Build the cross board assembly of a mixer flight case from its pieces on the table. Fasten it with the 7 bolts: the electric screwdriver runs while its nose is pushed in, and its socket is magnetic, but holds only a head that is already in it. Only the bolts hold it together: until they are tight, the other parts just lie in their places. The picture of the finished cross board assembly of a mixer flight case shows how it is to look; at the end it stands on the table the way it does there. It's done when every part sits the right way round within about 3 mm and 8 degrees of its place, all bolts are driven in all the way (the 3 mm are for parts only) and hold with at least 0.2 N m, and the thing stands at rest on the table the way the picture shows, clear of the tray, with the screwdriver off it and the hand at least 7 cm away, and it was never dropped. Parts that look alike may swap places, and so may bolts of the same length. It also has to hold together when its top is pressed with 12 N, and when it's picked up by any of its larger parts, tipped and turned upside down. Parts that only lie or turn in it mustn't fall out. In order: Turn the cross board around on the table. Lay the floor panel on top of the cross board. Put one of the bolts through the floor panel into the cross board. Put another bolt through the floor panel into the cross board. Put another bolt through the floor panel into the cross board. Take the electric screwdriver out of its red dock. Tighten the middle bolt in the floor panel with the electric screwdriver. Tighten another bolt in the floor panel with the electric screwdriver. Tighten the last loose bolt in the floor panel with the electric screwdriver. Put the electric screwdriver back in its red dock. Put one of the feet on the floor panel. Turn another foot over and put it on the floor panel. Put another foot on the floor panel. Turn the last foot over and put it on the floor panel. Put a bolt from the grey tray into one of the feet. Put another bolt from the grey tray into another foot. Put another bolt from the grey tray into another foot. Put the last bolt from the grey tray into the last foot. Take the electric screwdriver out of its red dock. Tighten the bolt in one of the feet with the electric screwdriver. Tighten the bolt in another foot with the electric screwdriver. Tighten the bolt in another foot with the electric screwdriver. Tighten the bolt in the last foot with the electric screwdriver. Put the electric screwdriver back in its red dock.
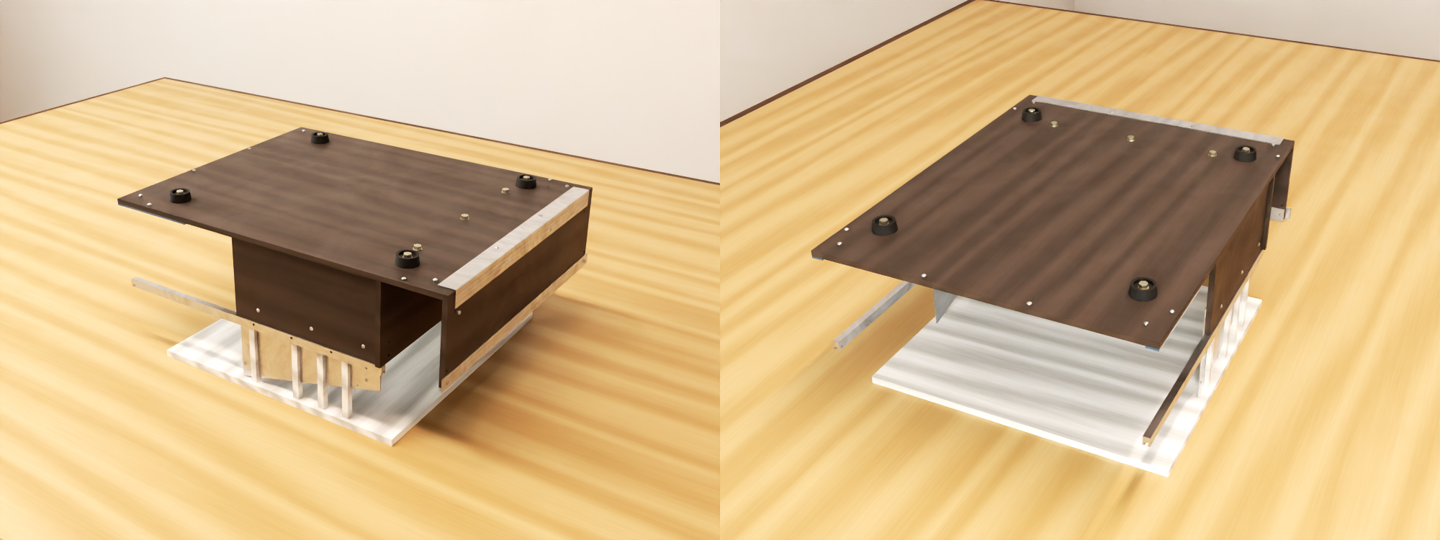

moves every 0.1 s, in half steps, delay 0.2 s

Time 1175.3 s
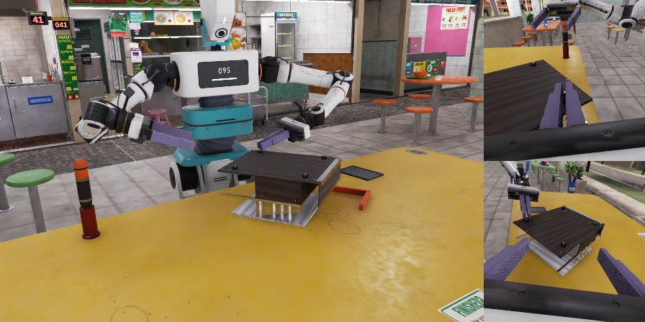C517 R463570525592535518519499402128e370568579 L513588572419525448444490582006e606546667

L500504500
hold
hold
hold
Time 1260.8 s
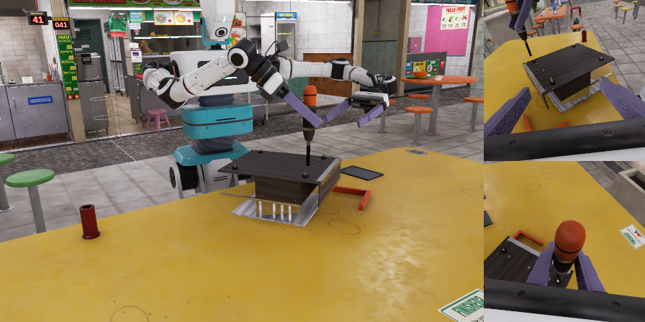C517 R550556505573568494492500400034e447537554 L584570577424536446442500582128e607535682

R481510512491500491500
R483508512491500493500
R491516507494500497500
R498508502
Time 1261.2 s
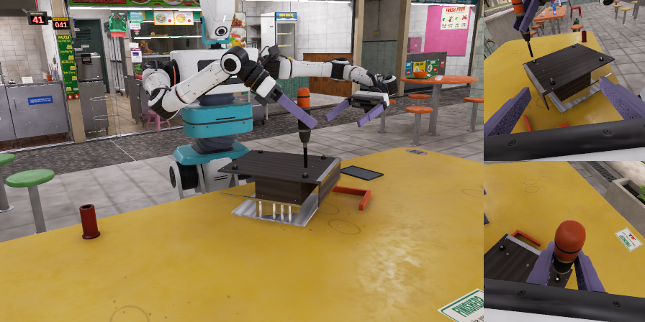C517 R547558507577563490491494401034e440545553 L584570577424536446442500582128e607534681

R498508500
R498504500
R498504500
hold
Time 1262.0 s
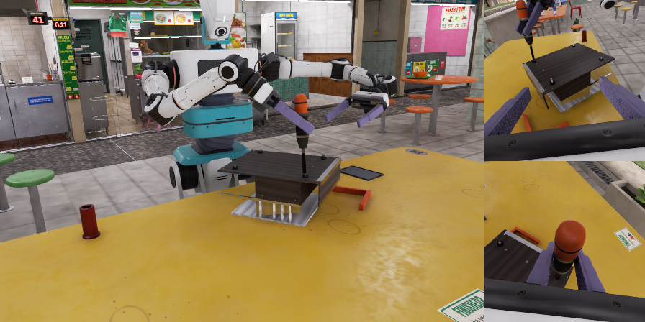C517 R546561507577562488491492401034e437550553 L584570577424536446442500582128e607535681

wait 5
R500506500
R500510500
R500512500
R500512500
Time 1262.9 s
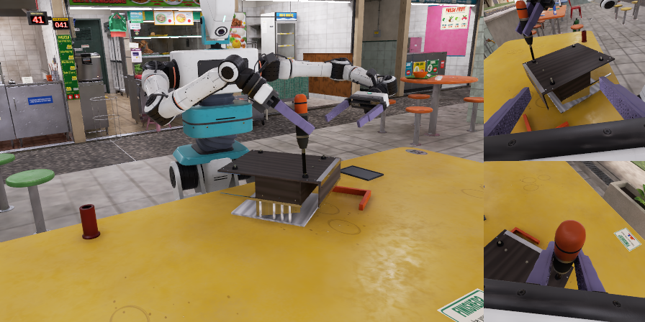C517 R546561507578562488491492401034e437550553 L584570577424536446442500582128e607534681

R500514498
R500514498
R498516496
R498516496
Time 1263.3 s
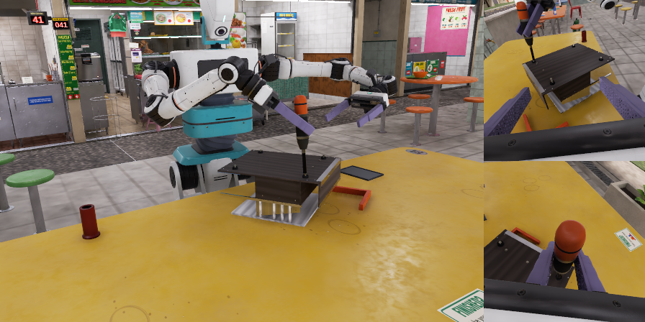C517 R546562507578561489491492401034e437550553 L584570577424536446442500582128e607534681

R500516498
R502516496505500505500
R501516494507500507500
R501518494507500507500
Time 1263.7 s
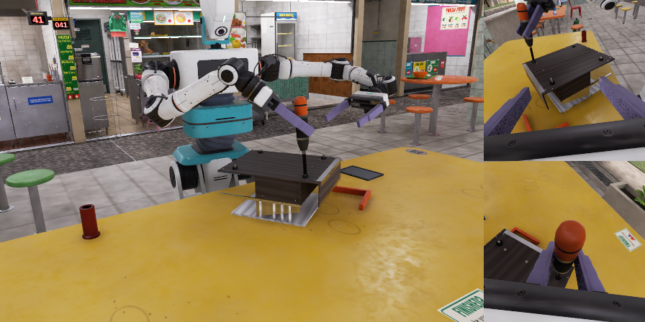C517 R546563507578561488491492401034e436551553 L584570577424536446442500582128e607535681

R501520494507500505500
R501520494507500507500
R503520494507500507500
R503522494505502507500
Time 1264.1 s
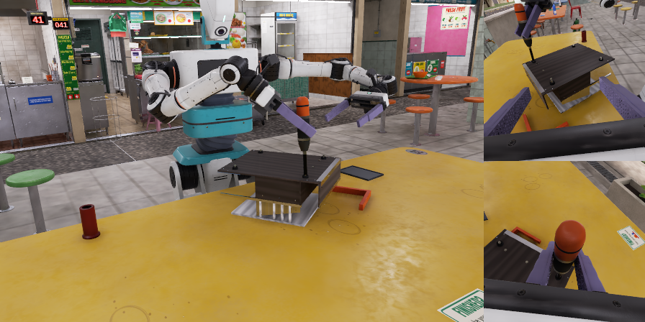C517 R547563506577563491492496400034e439548553 L584570577424536446442500582128e607534681

R503522494505502507500
R503522492507500507500
hold
hold
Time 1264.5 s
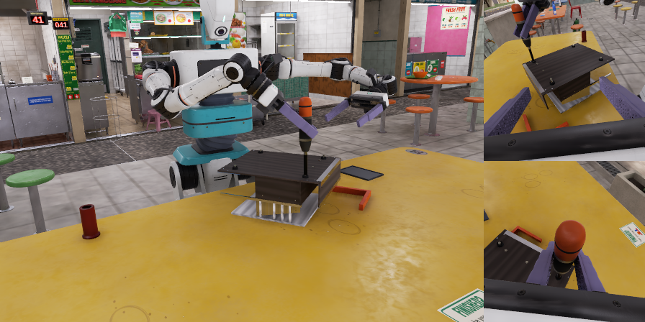C517 R548563505575566493492498400034e442545553 L584570577424536446442501582128e607534681

hold
hold
hold
hold
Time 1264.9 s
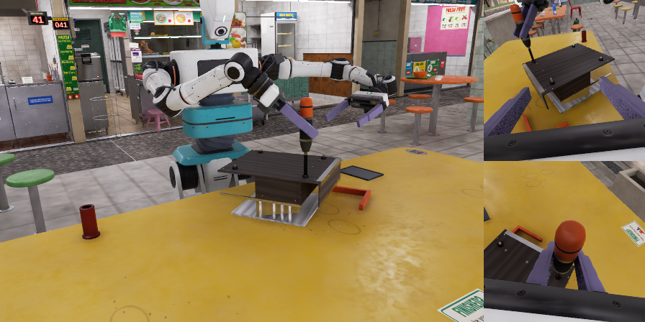C517 R548563505574567494492500400034e444544554 L584570577424536446442500582128e607535681

hold
R500520498
hold
hold
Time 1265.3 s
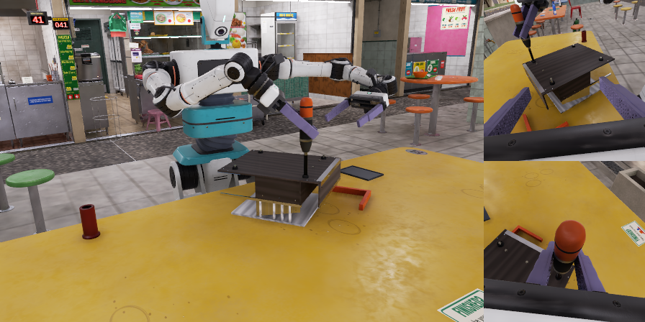C517 R548563504574567494492500400034e444544554 L584570577424536446442500582128e607535681

hold
hold
hold
hold
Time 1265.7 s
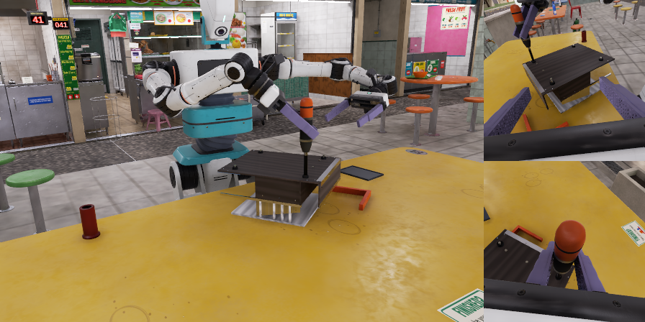C517 R548564504574567494492500400034e444544554 L584570577424536446442500582128e607535681

R498520498
hold
hold
hold
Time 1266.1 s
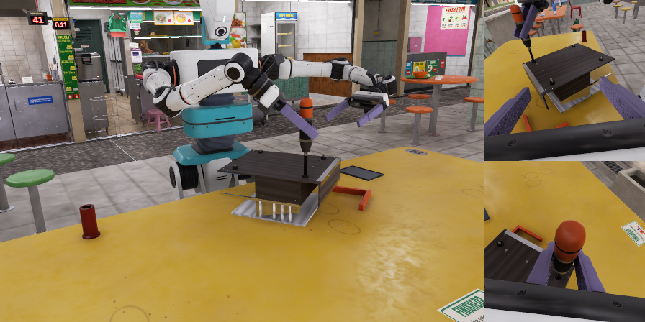C517 R548564505574567494492500400034e444544554 L584570577424536446442500582128e607535681

hold
hold
hold
hold
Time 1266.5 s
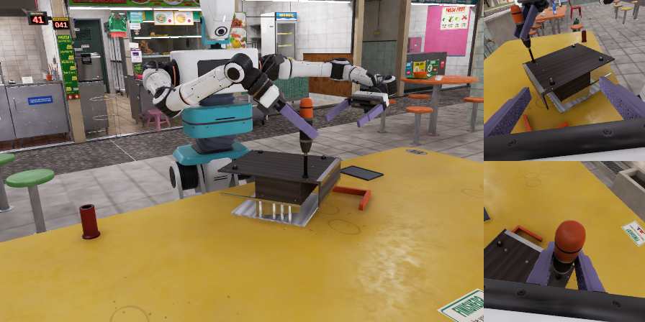C517 R548564504574567494492500400034e444544554 L584570577424536446442500582128e607535681

hold
hold
hold
R500518498
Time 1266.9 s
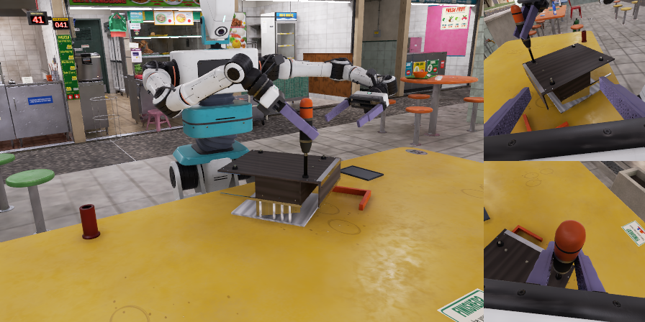C517 R548564504574567494492500400034e444544554 L584570577424536446442500582128e607535681

hold
R500520498
hold
hold
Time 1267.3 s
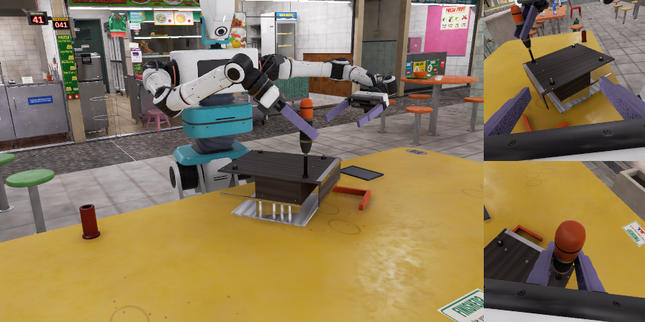C517 R548564505574567495493500400034e444544554 L584570577424536446442500582128e607534681

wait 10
R498516498
R498510498502496502500
R498504498
R498500500500496504500
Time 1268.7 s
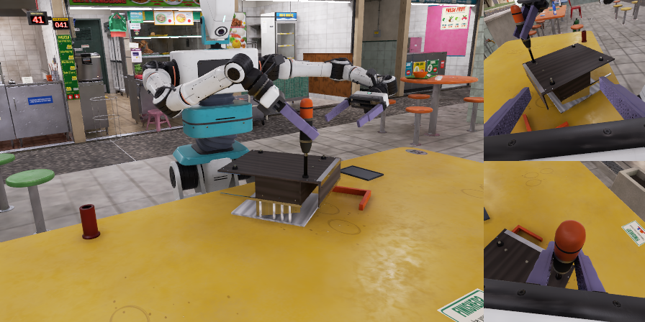C517 R548564504574567494492500400034e444544554 L584570577424536446442500582128e607535681

R498500500500496504500
R498498500
R498496500500498502500
R498494500
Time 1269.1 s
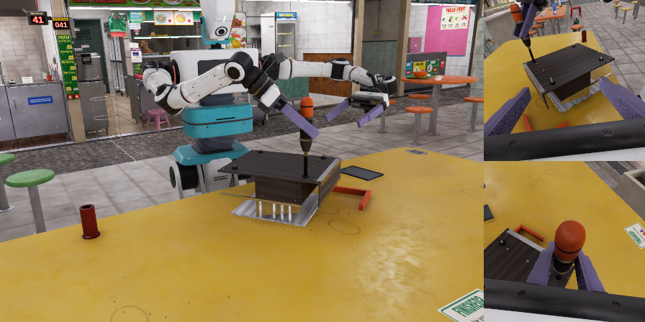C517 R548563504574567497496501400034e445542554 L584570577424536446442500582128e607535681

R498490500
R498486500
hold
R500488502
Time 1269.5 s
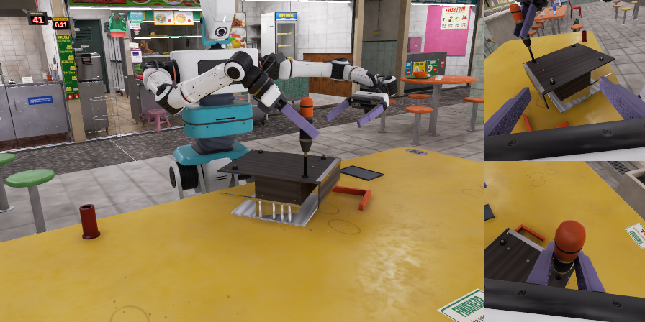C517 R548563504574568498496501400034e446541554 L584570577424536446442500582128e607535681

hold
hold
hold
hold
hold
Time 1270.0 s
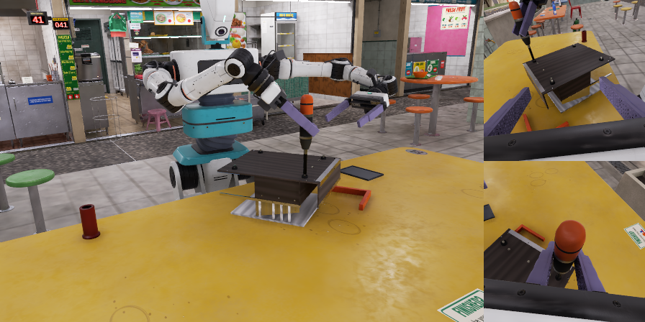C517 R548561504573568498496501400034e446540554 L584570577424536446442500582128e607534681

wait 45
R500488502
R501478508
R511476529
R526482551
R541490574500502500500
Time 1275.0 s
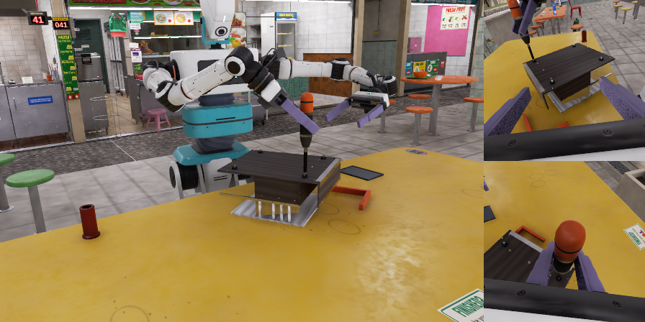C517 R548559505573568498496501400034e446539554 L584570577424536446442500582128e607535681

R549494589
R549494593500502500500
R547492589500502500500
R544492581500502500500
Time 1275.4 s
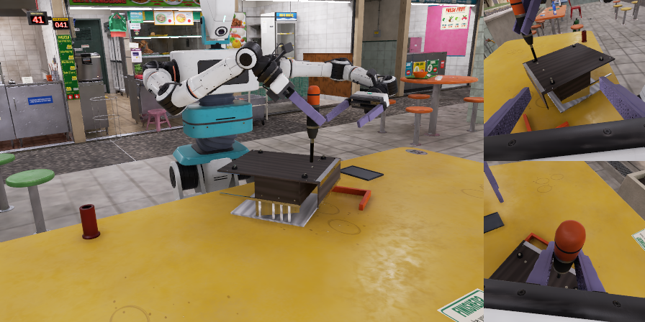C517 R556557520573568497495500400034e447543554 L584570577424536446442500582128e607535681

R541492576502502500500e528510515
R534494562
R526496547500502498500
R516496530
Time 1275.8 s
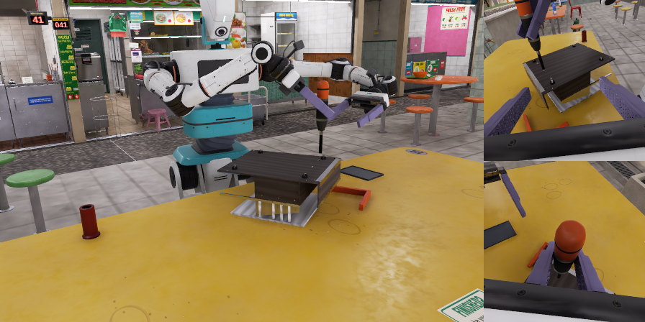C517 R566556538573568495493501400034e452544557 L584570577424536446442500582128e607535681

R511500521500500500500
R508498513
R505496509
R503498508
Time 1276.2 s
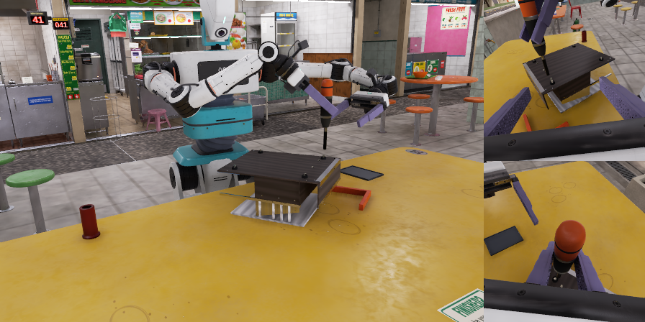C517 R570556545574567494492501400034e455545559 L584570577424536446442500582128e607535682

R503498506
hold
hold
R500498500
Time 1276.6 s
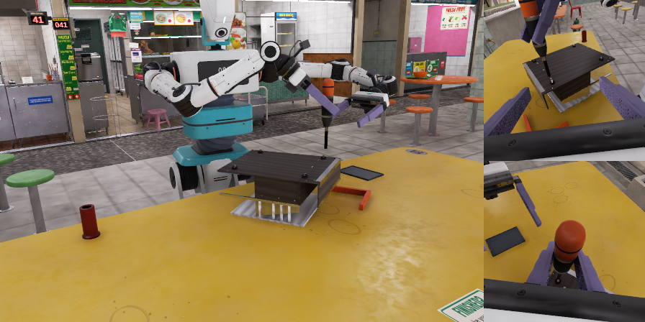C517 R571556547573568495492501400034e456545559 L584570577424536446442500582128e607535682

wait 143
R498504500498502502500
R498514502497502508500
R498518504495500509500
R498518504497500506500
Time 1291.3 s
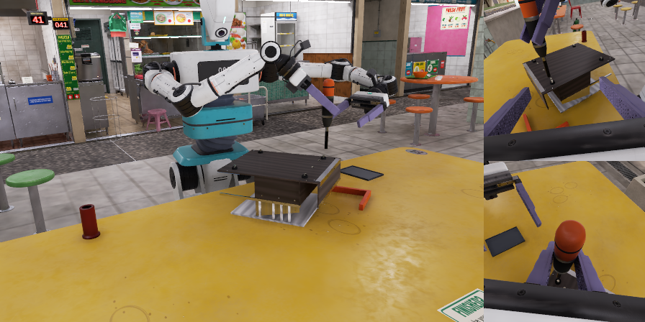C517 R571556547573568494492500400034e457545559 L584570577424536446442500582128e607535682

R496514500
R498512500
R498508500
R500504500
